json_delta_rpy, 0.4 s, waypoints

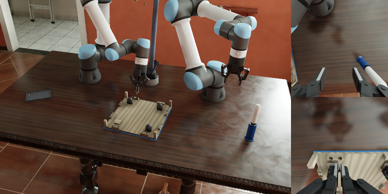R 221 -29 81, 37 -3 -93, 9 100 0, 5. L 329 504 276, 0 0 -100, 9 100 0, 56. Camera 1724 401 1075, -80 -20 -56, -25 97 1

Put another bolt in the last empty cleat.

{"right": {"position": {"x": 0.3, "y": 2.1, "z": -2.0}, "rotation": {"roll": 0.4, "pitch": -0.5, "yaw": -0.3}, "grip": 0.00}, "left": {"position": {"x": 0.1, "y": 0.0, "z": -0.1}, "rotation": {"roll": -0.1, "pitch": 0.0, "yaw": 0.0}}}
